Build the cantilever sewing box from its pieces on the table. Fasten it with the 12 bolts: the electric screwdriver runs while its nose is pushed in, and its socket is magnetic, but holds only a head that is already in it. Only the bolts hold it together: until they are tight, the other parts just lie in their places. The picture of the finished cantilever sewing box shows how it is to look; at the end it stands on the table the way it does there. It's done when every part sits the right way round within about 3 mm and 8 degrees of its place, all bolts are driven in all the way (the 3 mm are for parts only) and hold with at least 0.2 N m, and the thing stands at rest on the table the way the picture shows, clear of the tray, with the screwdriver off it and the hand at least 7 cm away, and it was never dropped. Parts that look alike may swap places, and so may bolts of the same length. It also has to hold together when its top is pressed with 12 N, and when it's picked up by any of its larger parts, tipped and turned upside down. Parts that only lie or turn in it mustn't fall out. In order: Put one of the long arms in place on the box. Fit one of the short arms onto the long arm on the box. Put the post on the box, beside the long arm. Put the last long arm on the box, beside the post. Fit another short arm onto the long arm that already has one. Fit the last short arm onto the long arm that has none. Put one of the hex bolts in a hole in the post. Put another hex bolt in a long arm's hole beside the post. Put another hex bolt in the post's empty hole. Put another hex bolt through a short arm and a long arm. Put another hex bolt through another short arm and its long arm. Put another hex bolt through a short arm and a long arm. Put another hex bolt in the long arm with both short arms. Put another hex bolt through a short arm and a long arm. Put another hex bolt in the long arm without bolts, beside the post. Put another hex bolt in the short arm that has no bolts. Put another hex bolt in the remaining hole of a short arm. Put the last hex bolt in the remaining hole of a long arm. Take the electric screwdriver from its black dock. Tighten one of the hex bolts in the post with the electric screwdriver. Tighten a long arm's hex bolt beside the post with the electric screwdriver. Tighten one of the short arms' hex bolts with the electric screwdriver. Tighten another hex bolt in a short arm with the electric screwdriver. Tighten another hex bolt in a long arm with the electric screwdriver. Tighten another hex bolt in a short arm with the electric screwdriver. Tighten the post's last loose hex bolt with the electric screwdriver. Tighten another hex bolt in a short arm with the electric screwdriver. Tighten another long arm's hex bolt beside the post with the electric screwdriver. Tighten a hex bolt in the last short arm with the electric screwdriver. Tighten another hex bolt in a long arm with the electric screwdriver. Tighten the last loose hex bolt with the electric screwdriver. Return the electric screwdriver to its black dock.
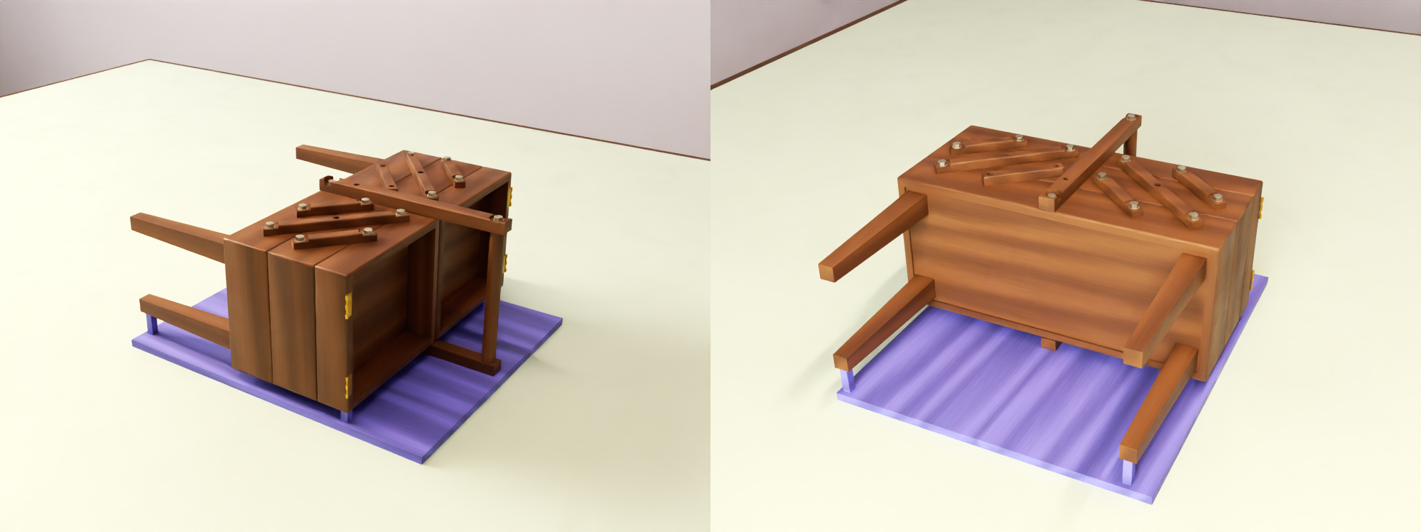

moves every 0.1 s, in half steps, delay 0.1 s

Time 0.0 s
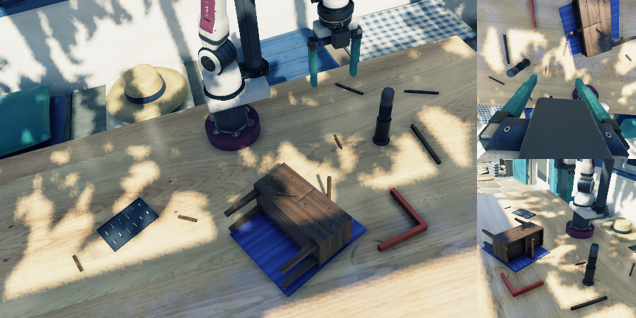C548 R536659442500600500403500477080

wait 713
R504498504500498500500
R517494513498496500500
R534496525496490502500
R554506537494484503500
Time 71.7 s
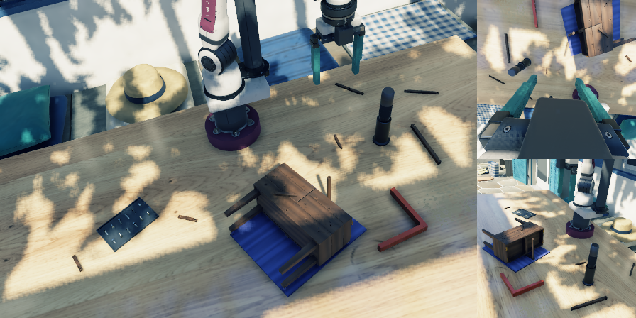C548 R538659444500600499403499475080

R566520546492480501460
R573534554492476501460
R575544558492476501460
R573548558494476499462
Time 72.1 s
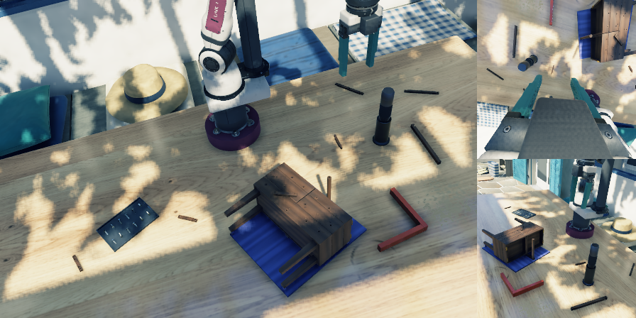C548 R554665456497600491409494458046

R571550556496474496500
R569552556496474496500
R567554556496476496500
R567556556496474496500
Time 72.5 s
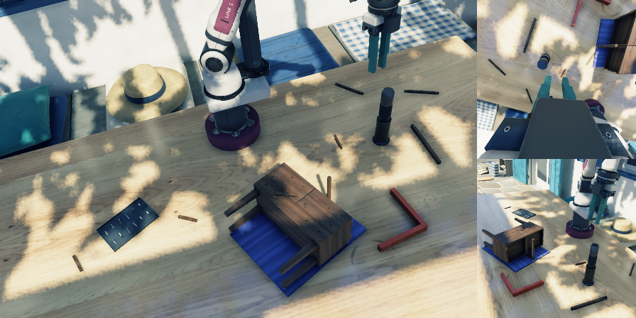C548 R567675466499599487417492445022

R567556554497474494500
R565556556497474492500
R563558559499474492500
R563558559499474492500
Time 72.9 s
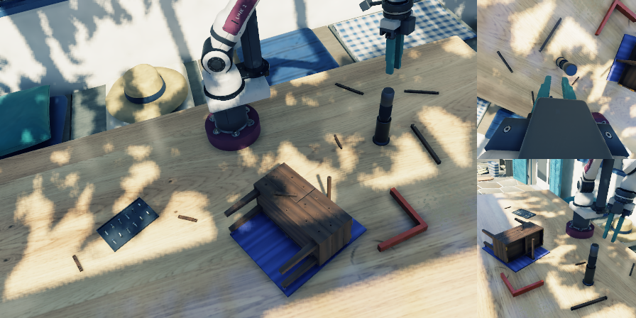C548 R581687479504599484429492430022

R563560559499474490500
R561562559499474490500
R561562557499474490500
R561564555499474488500
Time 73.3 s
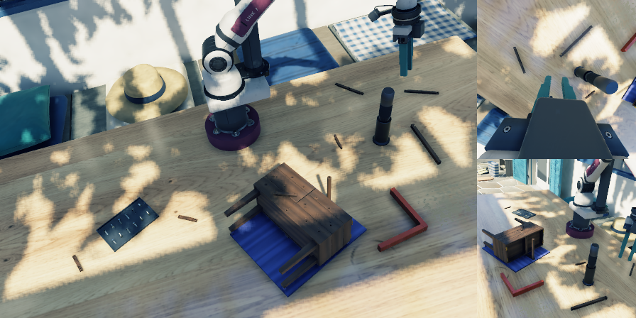C548 R594700491512598484443494418022

R559568555501474486500
R555570553501476486500
R553572552501476486500
R551576550501476486500
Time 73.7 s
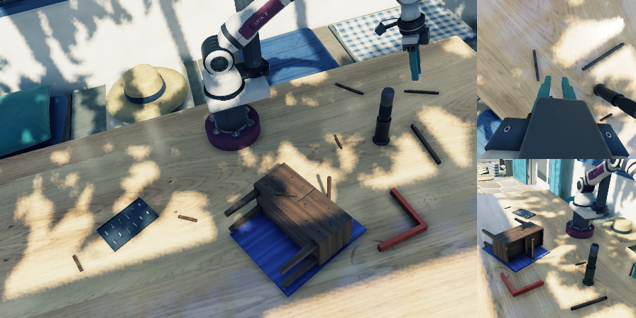C548 R605714503522597486458497409022

R548578544501478486500
R541578536501482486500
R530570525501488490500
R515554515501494494500
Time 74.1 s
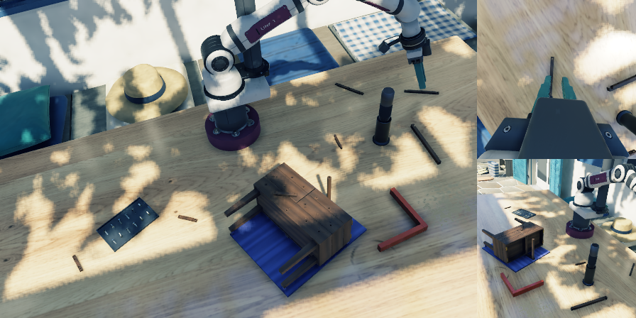C548 R614731511531594490471499404022

R505538508
R500524502
R500514500
R500506500
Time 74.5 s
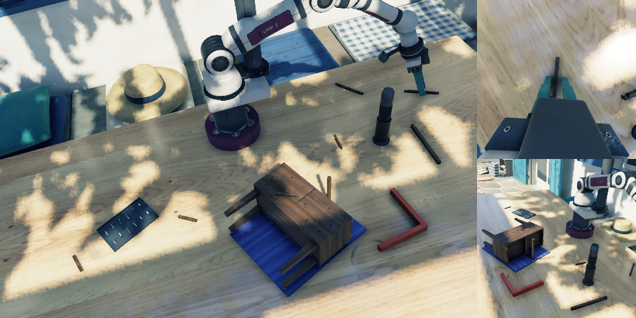C548 R615738513533594491473500404022

R500502500
hold
hold
R500500500
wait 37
R500500500500500500478
hold
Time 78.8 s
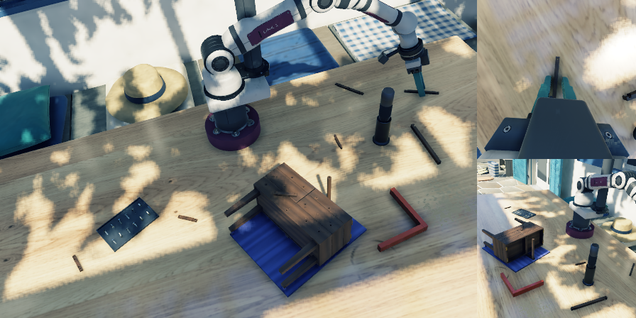C548 R615738513533594491473500404022

hold
hold
hold
hold
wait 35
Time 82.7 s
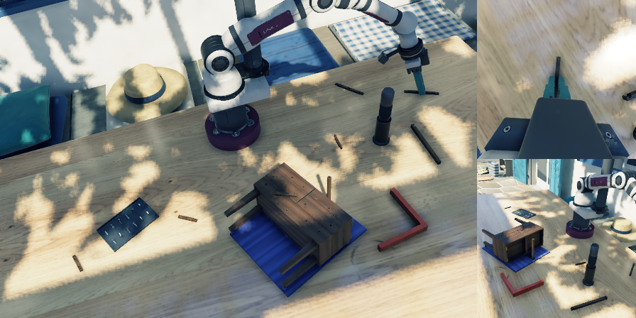C548 R615738513533594491473500404007

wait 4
R502494500
R504476496
R505460484500498502500
R504452459501496506500
R502452436501494508500
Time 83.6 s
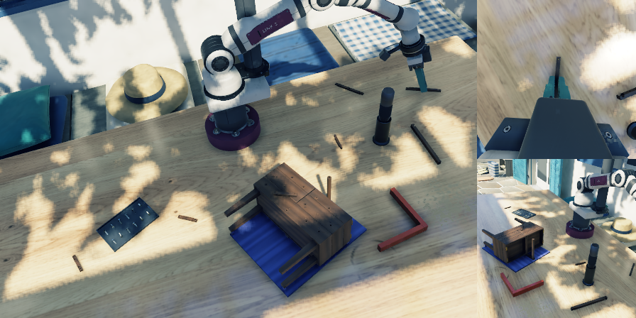C548 R616733510533594492474500403007

R491456419503492512500
R478462412501490516500
R466470409502488518500
R458474409500488518500
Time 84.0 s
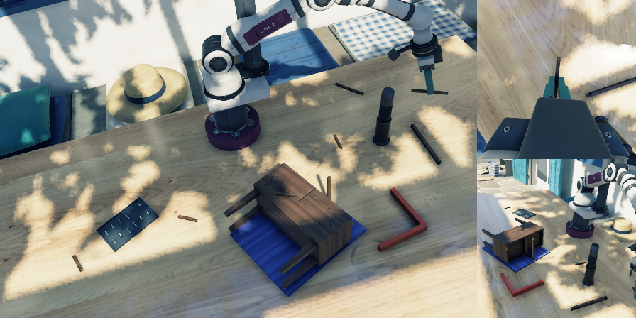C548 R613723493525597496481500402007

R448476412498486520500
R442478415498484524500
R440480417496482524500
R438484417494480527500
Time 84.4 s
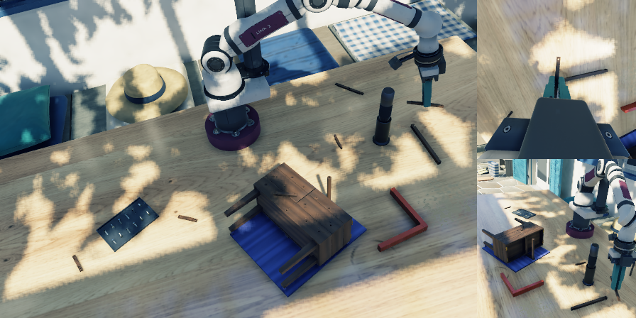C548 R604719477513599498490499400007

R435484420493480529500
R433486420493478529500
R431486424491478529500
R429486428487476531500
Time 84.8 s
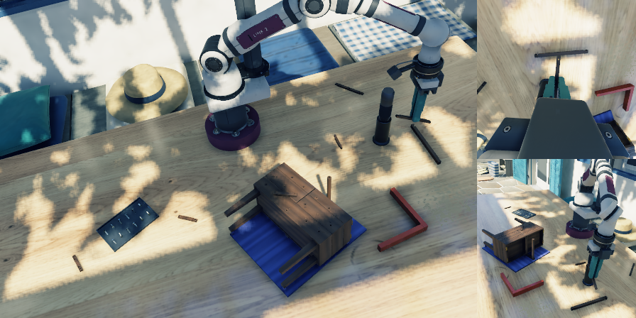C548 R590715460495600495507495400007

R426486432485476533500
R420488437483476536500
R417488443479476538500
R413488448477476538500
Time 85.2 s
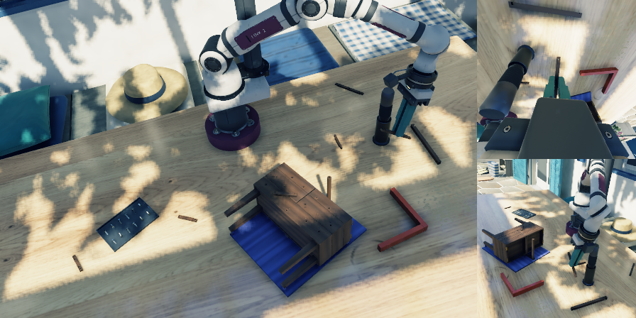C548 R575712445476596483526490404007

R411490452477478538500
R416494459479482534500
R429496474484488524500
R451498488489492515500
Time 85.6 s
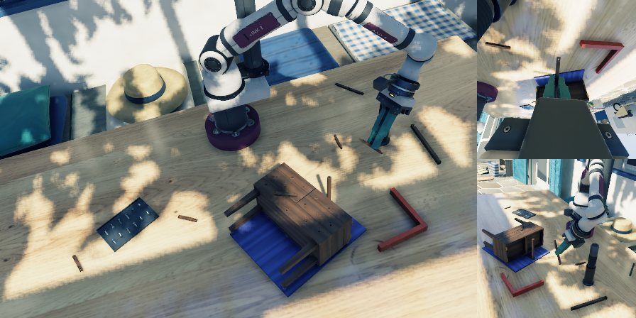C548 R556710435457583465544485411007

R476498496
hold
hold
hold
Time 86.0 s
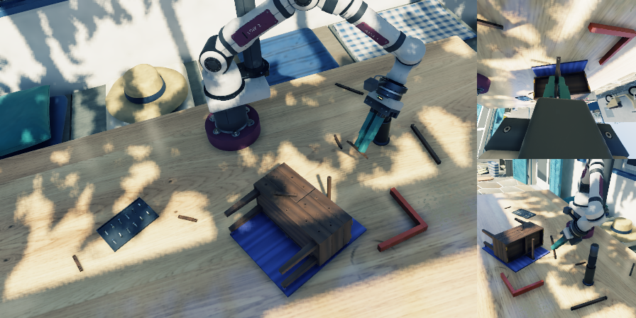C548 R550710433453578459548484414007

hold
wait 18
R491498491510494501500
R478494474530486499500
R466492457548478494500
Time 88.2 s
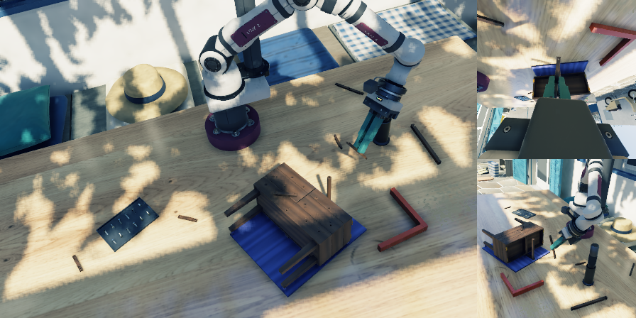C548 R548709432454581463550489414007

R457490446557472487500
R450490438558470479500
R446488435556472471500
R444488435551476465500
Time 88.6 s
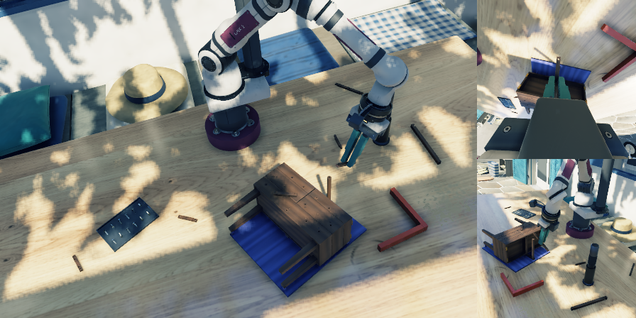C548 R537707418473596497569517430007

R444490433544478458500
R446492435536480453500
R448496438530480451500
R458502452521484460500
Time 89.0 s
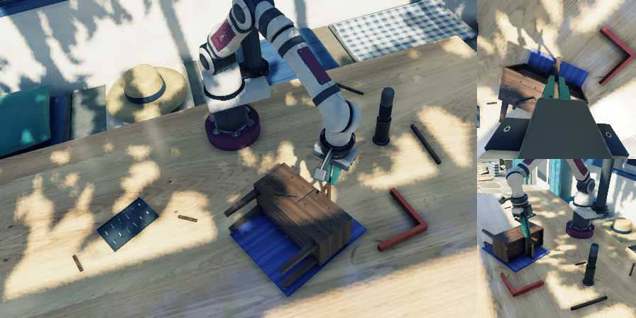C548 R527705405501598522582511444007

R473512468512490473500
R486518483505494486500
R495516494
R500512500
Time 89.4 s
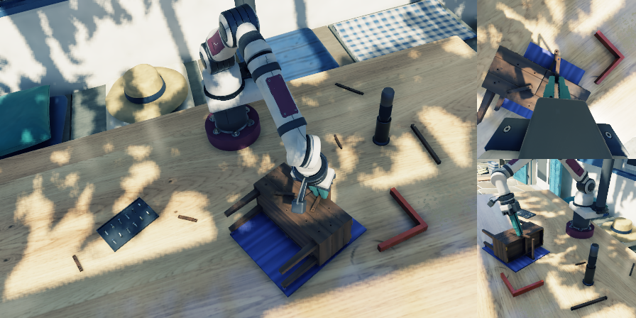C548 R522708399517594530587501450007

hold
hold
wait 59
R500502500500500500514
R500504500500500500509
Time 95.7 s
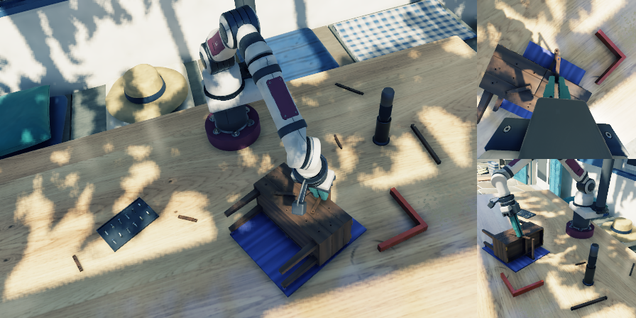C548 R522709399517594530587501450007

hold
hold
hold
R500490502498500500500
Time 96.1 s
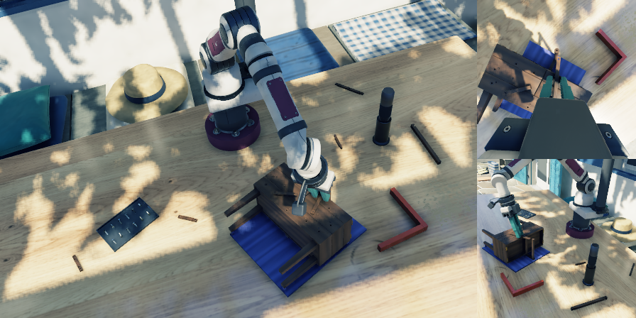C548 R522709399517594530587501450016

R502478502496500502500
R502478504487500507500
R505490508473500514500
R505500510468500519500
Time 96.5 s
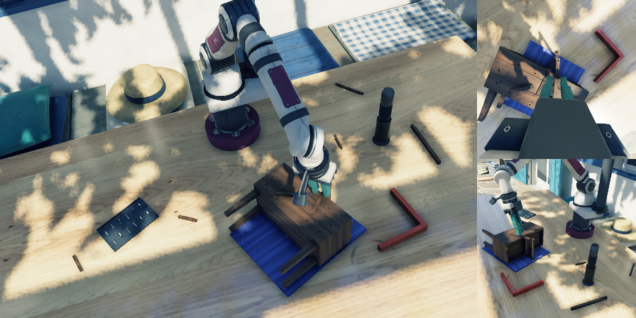C548 R522706400513596523586500450016

R505502508468500519500
R505506506475500514500
R504512504485500507500
R502516502494500505500
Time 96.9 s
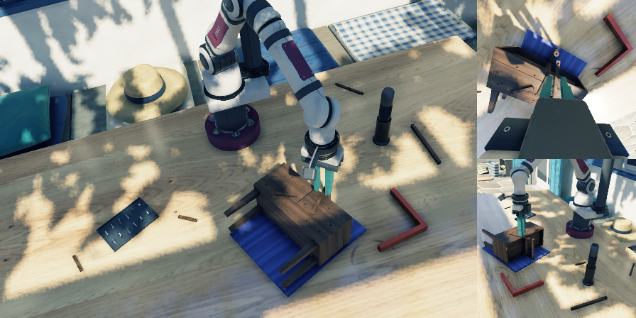C548 R524707402501600502586500450016

R500514500
R500510500500500500500
hold
hold
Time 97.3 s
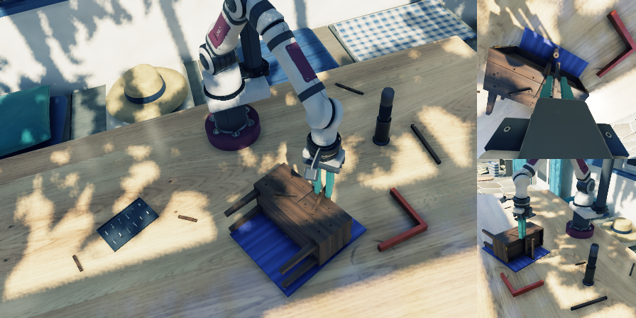C548 R524710402500600501586500450016

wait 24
R500500500500500500484
hold
hold
hold
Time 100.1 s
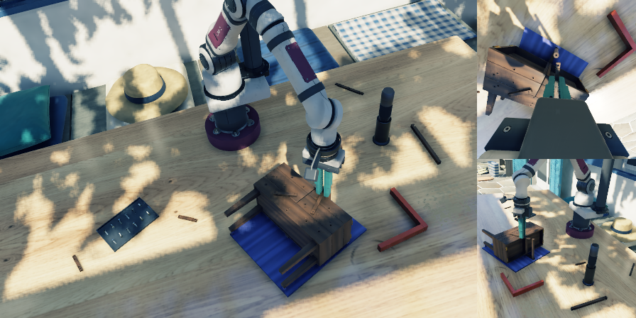C548 R524710402500600501586500450007

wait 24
R500492500500504500500
R500476498500510500500
R497470494500528500500
R497478488500556500500
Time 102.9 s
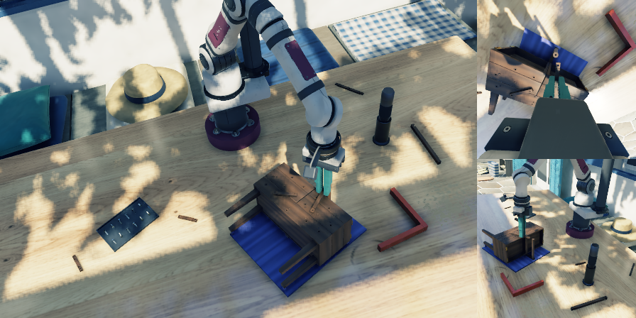C548 R524707401501600500583500445007

R496490482500574500500
R494498480500584500500
R492498479500588500500
R492498479498588500500
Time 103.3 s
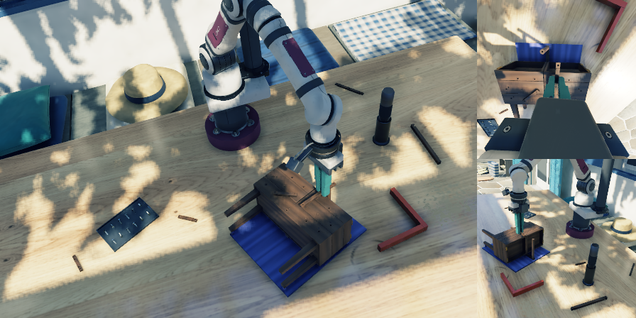C548 R523705398501600500541500409007

R494500478498588500500
R494502480500586498500
R494500478500588498500
R494500480500588500500
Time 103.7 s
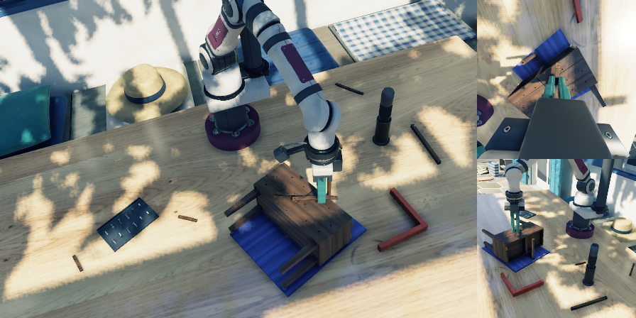C548 R522704394501600500485500401007

R494500480500588500500
R494500480500588500500
R494500478498588498500
R492502479498588498500
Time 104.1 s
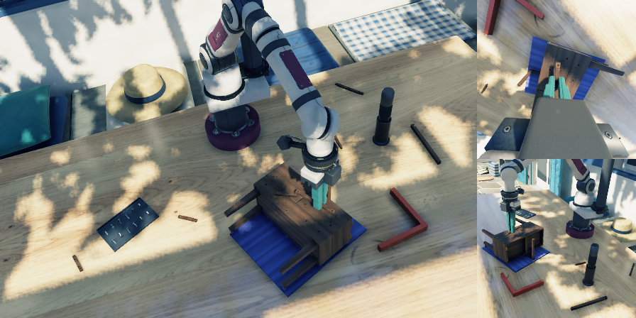C548 R522704390500600499428500431007

R494502480500584500500
R497504484500578500500
R497508488500562498500
R497512490500540498500
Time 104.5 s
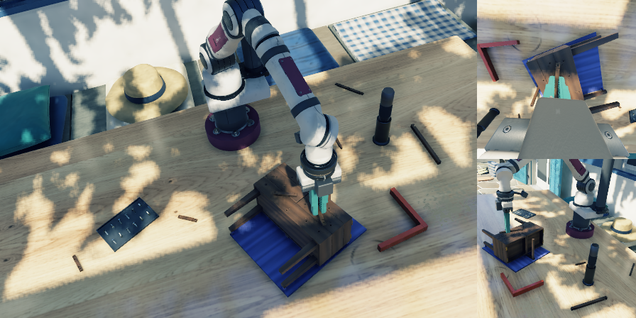C548 R521705385500600499400499492007

R499514494500522500500
R500516498
R500512500
hold
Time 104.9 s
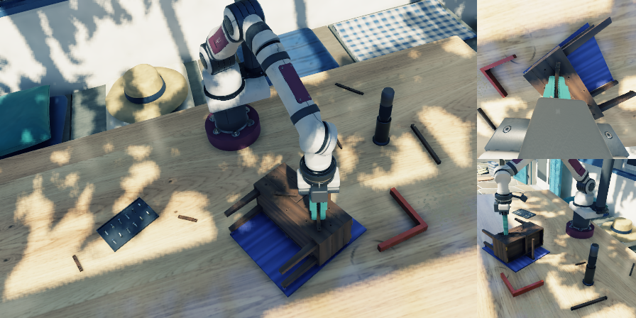C548 R520708384500600499400500506007

hold
hold
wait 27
R500502500500502500500
R500504500
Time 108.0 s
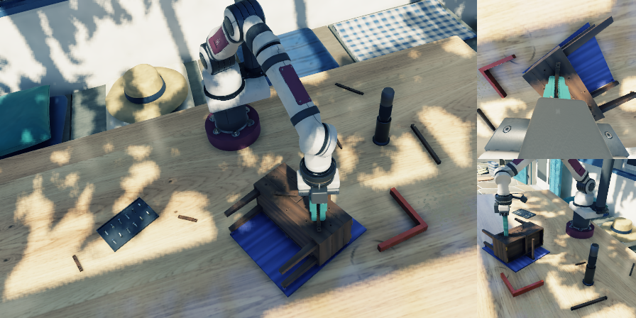C548 R520709384500600499400500506007

R500506502500502498500
R500506502
R498504500500500500500
R500504500
